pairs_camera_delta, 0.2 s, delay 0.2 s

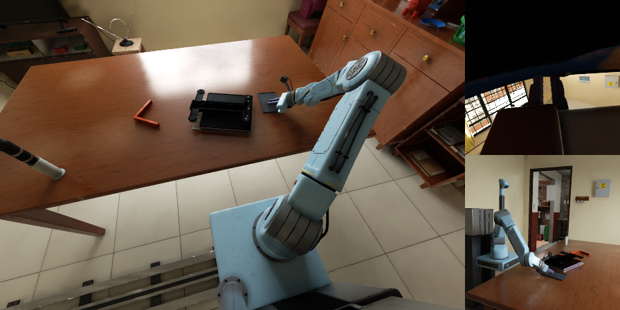R 195 -266 867, -78 -4 62, -42 76 -49, 11. Base. Camera 611, 0 -54 -84

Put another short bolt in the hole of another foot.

position x=-9 y=+0 z=+9 rotation rx=-0.1 ry=+0.2 rz=+0.3 | base forward=+0 left=+0 turn_left=+0.0
